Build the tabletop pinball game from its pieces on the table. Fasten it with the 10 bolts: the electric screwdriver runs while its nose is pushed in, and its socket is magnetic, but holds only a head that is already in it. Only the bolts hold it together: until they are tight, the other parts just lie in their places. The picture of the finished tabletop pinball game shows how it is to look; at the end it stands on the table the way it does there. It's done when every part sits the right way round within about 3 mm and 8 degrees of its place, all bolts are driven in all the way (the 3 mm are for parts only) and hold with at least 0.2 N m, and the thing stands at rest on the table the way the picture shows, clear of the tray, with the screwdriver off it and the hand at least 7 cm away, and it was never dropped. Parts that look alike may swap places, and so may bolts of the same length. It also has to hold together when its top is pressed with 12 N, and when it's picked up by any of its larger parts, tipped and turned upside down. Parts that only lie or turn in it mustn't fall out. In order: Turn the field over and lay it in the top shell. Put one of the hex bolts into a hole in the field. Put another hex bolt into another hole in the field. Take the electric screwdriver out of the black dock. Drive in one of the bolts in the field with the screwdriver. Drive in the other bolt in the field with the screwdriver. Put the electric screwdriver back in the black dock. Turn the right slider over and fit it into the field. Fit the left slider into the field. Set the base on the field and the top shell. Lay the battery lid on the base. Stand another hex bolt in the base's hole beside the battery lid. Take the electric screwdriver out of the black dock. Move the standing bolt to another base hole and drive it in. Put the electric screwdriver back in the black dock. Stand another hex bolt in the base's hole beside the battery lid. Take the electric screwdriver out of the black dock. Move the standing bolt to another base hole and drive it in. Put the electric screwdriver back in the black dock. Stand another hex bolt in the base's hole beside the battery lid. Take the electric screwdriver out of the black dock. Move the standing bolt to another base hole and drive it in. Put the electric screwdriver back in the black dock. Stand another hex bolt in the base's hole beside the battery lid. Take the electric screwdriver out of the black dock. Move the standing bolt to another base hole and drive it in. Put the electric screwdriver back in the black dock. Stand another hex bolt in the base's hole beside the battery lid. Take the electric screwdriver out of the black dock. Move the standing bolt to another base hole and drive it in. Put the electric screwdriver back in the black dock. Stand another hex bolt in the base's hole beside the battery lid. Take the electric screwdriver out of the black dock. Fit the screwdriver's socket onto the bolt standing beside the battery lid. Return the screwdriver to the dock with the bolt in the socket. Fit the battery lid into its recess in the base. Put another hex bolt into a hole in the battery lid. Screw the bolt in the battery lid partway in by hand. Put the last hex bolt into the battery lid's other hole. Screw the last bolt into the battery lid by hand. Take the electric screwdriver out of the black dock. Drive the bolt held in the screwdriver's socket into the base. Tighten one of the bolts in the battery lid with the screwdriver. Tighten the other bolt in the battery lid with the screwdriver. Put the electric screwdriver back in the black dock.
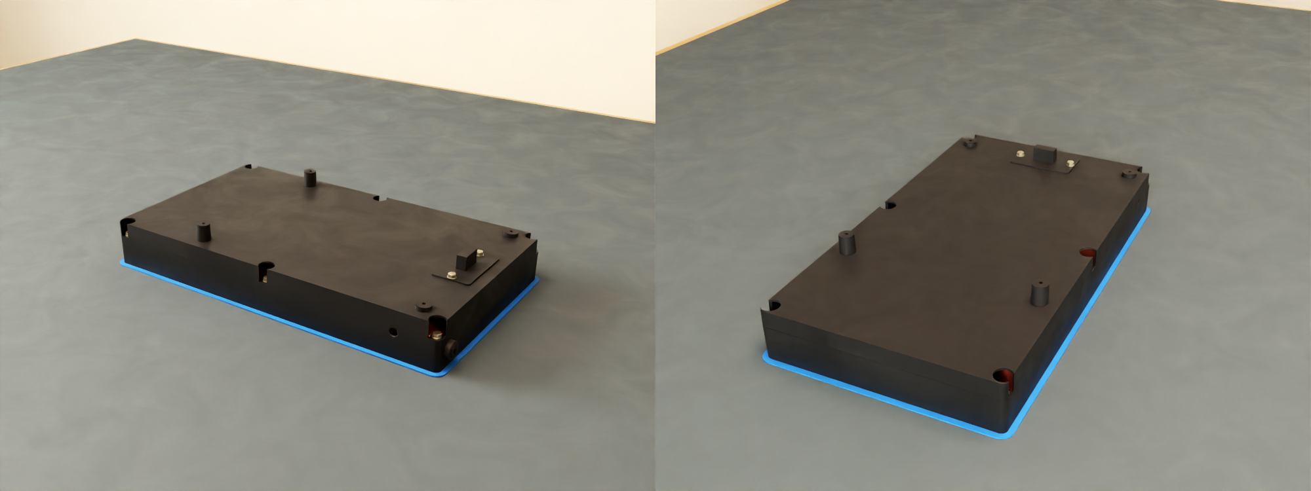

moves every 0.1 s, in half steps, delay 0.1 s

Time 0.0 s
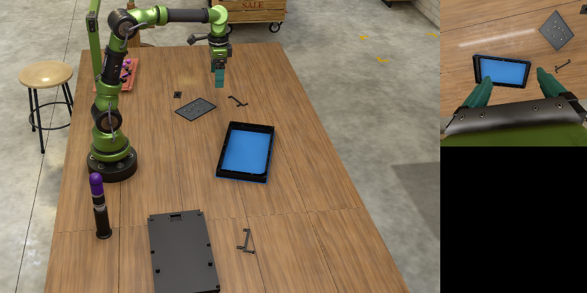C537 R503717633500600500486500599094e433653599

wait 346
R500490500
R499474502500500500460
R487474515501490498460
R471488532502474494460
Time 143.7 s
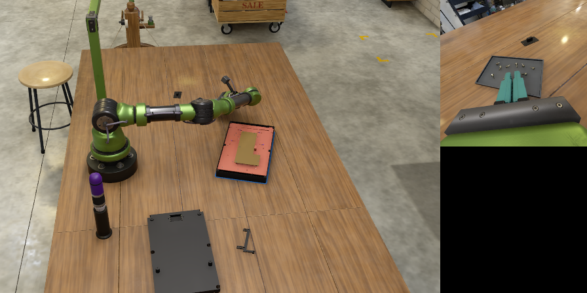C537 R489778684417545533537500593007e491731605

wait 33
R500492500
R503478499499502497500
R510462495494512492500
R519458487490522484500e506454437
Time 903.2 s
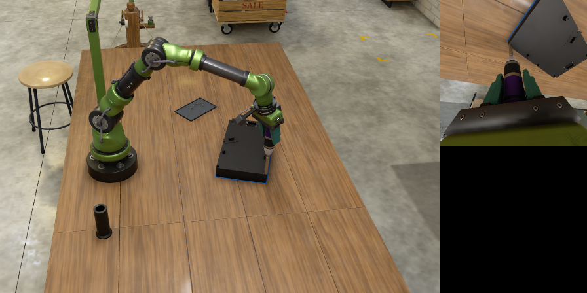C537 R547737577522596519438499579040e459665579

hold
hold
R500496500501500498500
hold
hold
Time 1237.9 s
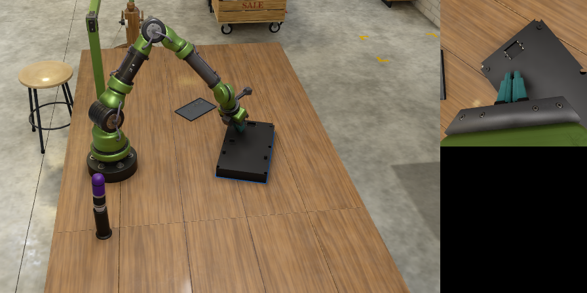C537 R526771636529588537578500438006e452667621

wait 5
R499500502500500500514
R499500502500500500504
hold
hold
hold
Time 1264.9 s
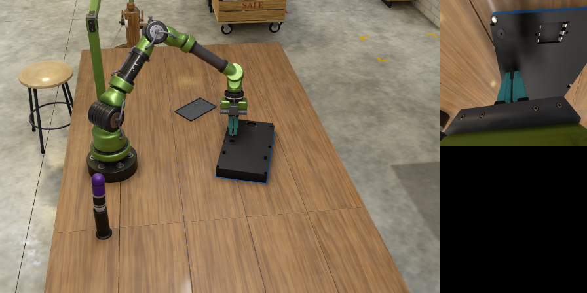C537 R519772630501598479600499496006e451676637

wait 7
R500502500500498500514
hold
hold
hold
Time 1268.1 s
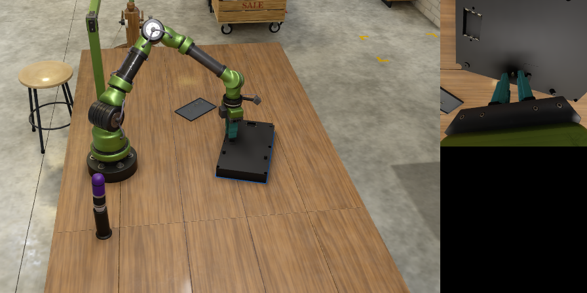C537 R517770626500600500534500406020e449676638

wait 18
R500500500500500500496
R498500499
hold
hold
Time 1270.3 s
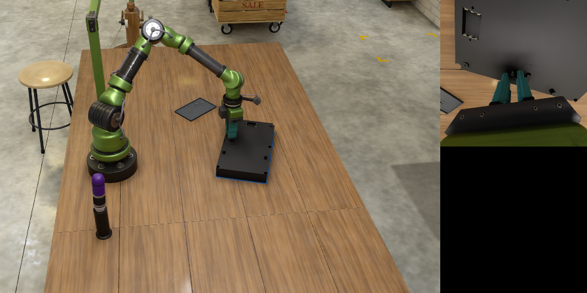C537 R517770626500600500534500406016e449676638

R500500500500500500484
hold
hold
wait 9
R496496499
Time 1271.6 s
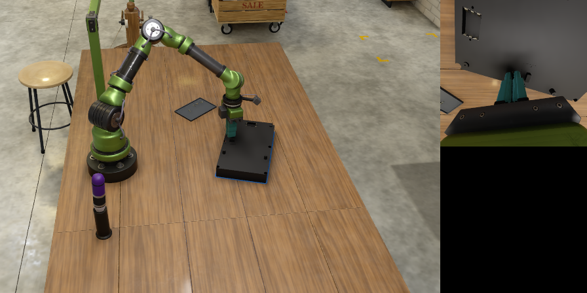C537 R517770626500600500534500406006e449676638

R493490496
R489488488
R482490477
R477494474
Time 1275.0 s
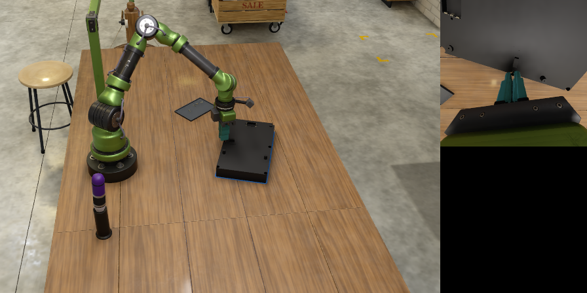C537 R510769618500600500534500406006e445671634

R501508498
R501510498
hold
hold
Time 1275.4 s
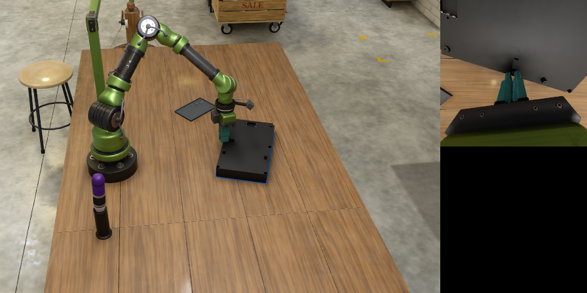C537 R510771618500600500534500406006e446672635

hold
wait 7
R499502502
R499504502
R498506499
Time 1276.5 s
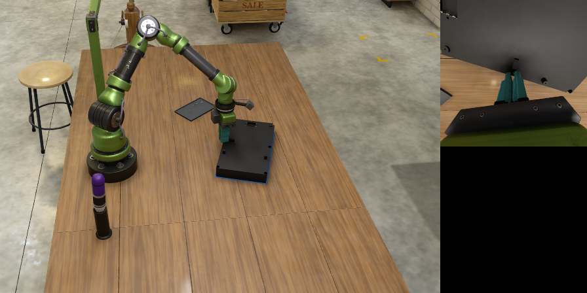C537 R510771618500600500534500406006e446672635

hold
R500502500
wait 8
R500500500500500500514
R500500500500500500507
hold
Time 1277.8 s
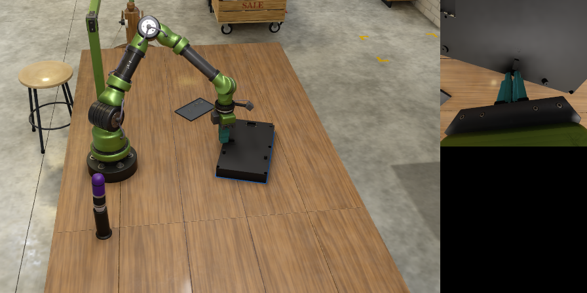C537 R510772618500600500534500406006e447672635

hold
hold
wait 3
R500496500
R498492499
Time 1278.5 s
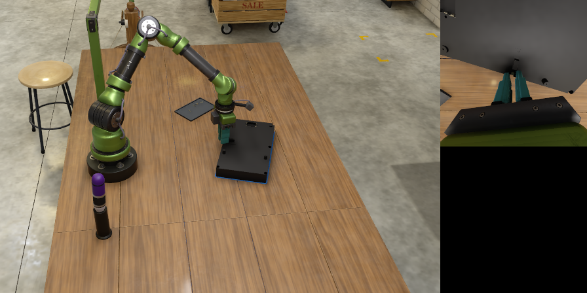C537 R510772618500600500534500406013e447672635

R500488500500500500505
R501484498
R501482498
R500482500
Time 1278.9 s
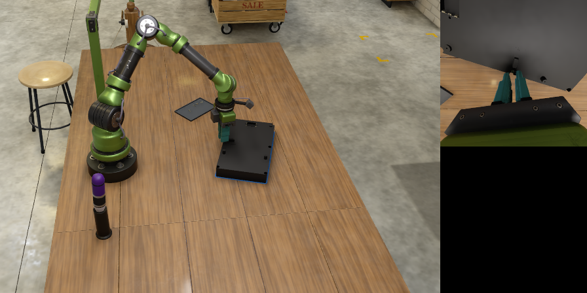C537 R510769618500600500534500406013e445671634

R500486500
hold
R500498500
hold
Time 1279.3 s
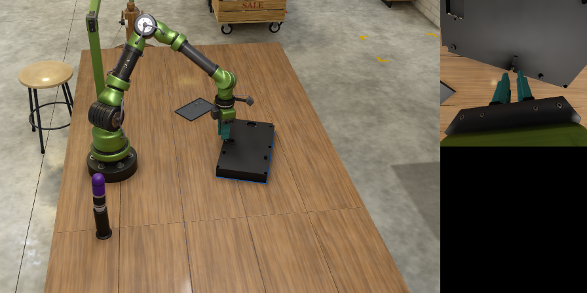C537 R510766618500600500534500406018e444670633

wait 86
R499494497500500500540
R497480491500502500540
R490464480500504500540
R484452465499506502540e479466462
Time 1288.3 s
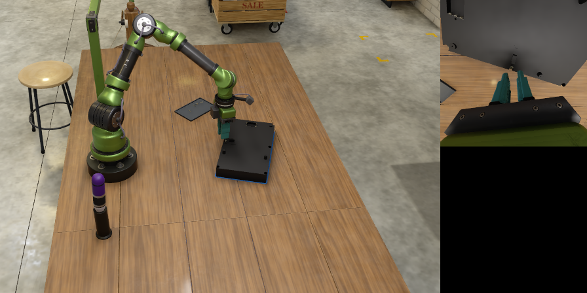C537 R509764617500600500534500406025e443669633

R478440451499508504533
R474428439499510504500e467454433
R474426433499512504500e466456424
R474430424499514504500e468462422
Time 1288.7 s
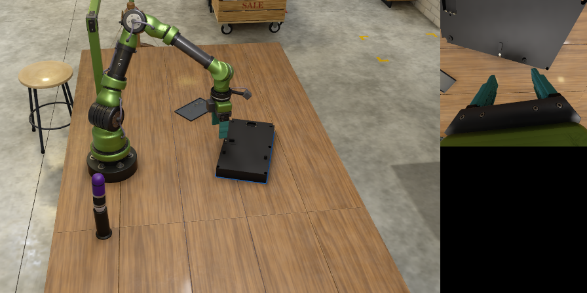C537 R505751607498600500528500404072e437660622

R475436416498516506500
R477444410498518506500
R476458404500520506500
R473470401499522508500
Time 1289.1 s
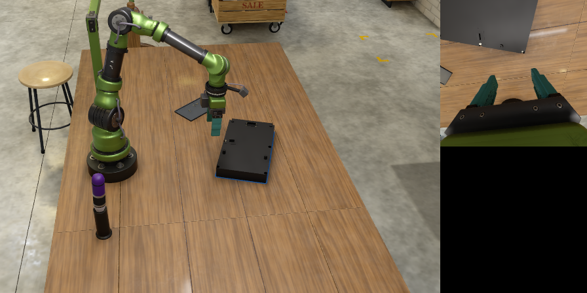C537 R500737589495600499517500401072e431654607

R469482400498522508500
R466492398498522508500
R461498399500522506500
R459500400500522506500
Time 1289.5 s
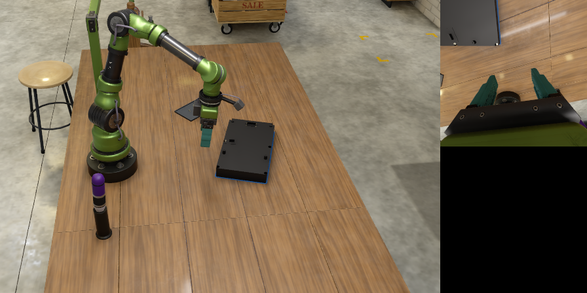C537 R493733567490599500500500400072e434654603

R454500403500522506500
R448500407499522508500
R440498413499522508500
R431496415500522506500
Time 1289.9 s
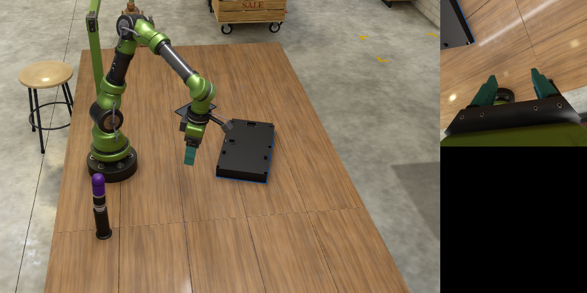C537 R483732545485599503483501402072e441655599

R425496419502522507500
R424498425502522507500
R421496432502522507500
R418490442502522507500
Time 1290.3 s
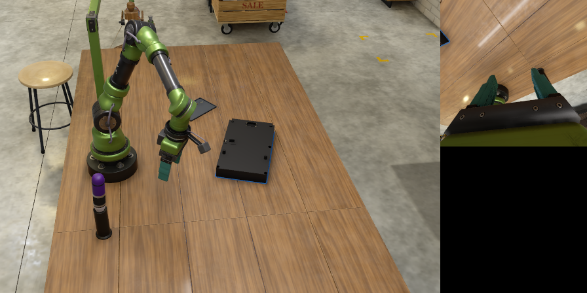C537 R467732527481598508466501406072e447657592

R414484447502522507500
R413482451503520505500
R418482454503518505500
R427480459501518504500
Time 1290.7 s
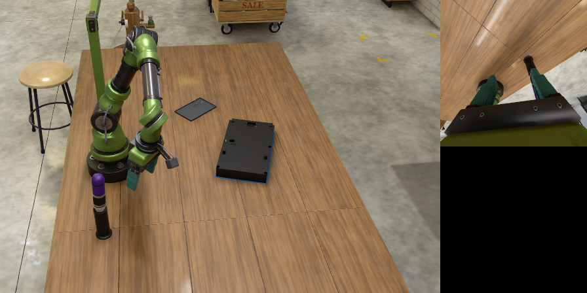C537 R448729515478597513451501413072e449659583

R435482466501514504500
R443488473501510504500
R457498484501508503500
R473510498
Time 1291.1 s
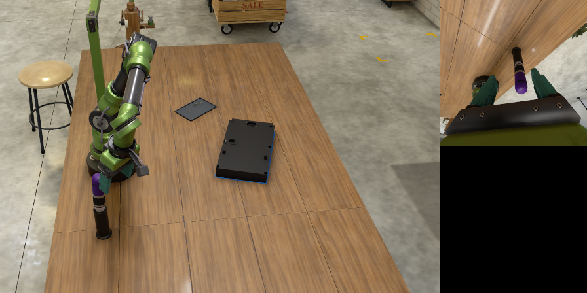C537 R434725507477596517442500419072e449660575

R488512505
hold
hold
R500500500
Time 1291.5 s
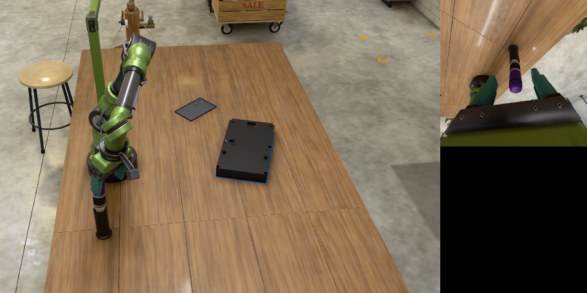C537 R430727507477596518440501420072e448660574

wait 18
R500500500500500500484
R492516506
R479538519
R469554526
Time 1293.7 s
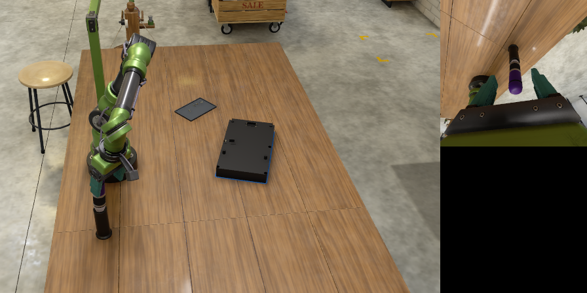C537 R429729508477596518440501420072e448660574

R466558527
R469550524
R475538517
R484526512
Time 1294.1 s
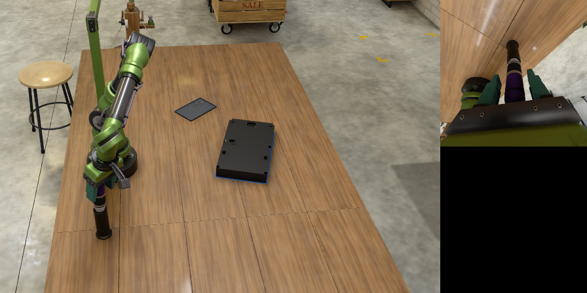C537 R422741514477596518440501420056e448659576

R489516507
R494510504
hold
hold
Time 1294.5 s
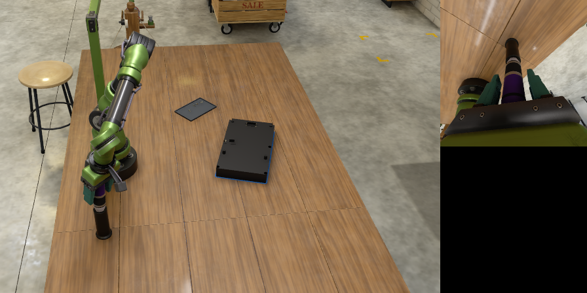C537 R420744515477596518440500420056e448659575

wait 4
R500500500500500500460
R500500500500500500460
R500500500500500500460
hold
R500500500500500500460
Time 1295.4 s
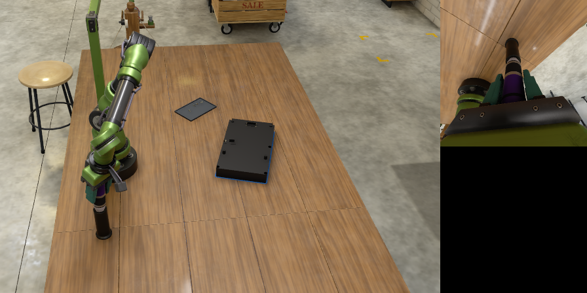C537 R420744515477596518440500420039e448659575

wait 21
R500496500
R500484500
R500466500
R501444498
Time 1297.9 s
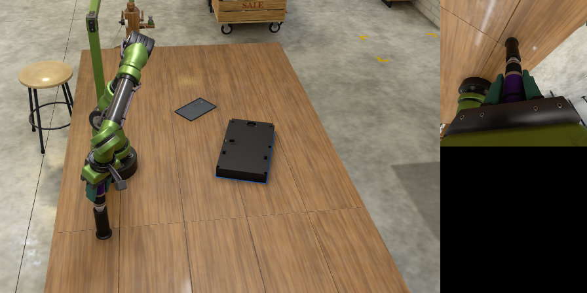C537 R420742515477596518440501420039e447659576

R503426499
R504408501
R509400499
R527410488500494500500
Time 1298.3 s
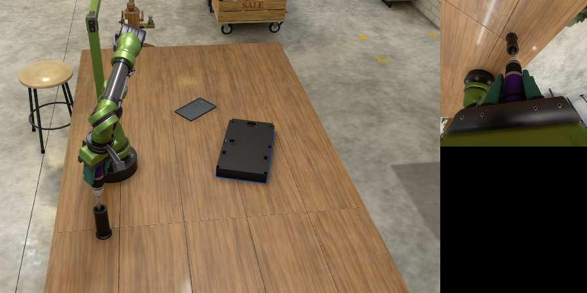C537 R420725515477596517440500420039e441656581

R549432480500484500500
R573468484500466500500
R588498495500452500500
R592508507500444500500
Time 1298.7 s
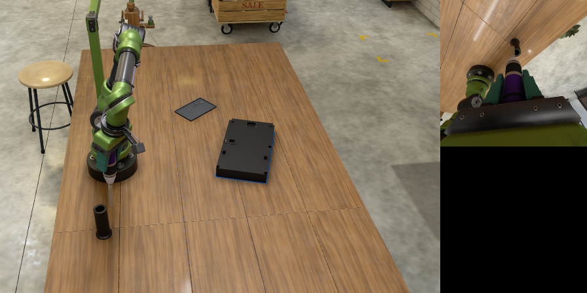C537 R433713512474596513456500410039e441655582

R587510516501442498500e486492525
R582510527501442498500
R579510534499442497500
R577510542499442497500
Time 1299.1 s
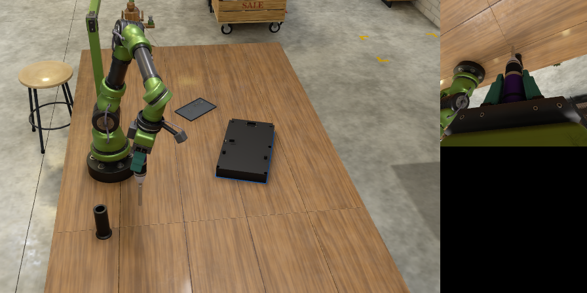C537 R452716517472596501499500400039e439654587

R575508547501444498500
R573508553503444499500
R568508558501442498500
R566508561501442498500
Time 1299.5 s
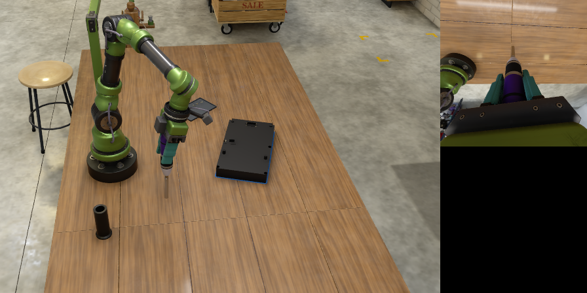C537 R468718528475596489542500409039e432652591

R566508563503442499500
R564508567502442501500
R559508570501444498500
R550510573501444498500
